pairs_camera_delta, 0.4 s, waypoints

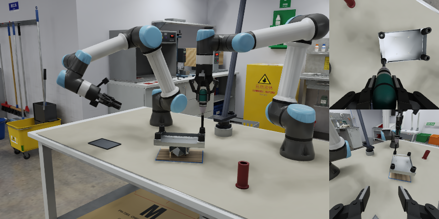R -230 -23 1407, 88 44 17, 8 22 -97, 61. L 177 -59 1333, -1 98 22, -97 -6 23, 35. Camera 503, 0 -98 -22

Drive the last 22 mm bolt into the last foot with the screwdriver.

R: position x=+0 y=+0 z=+0 | L: position x=+3 y=+2 z=-1 rotation rx=+0.1 ry=-0.1 rz=+0.4 grip=-10
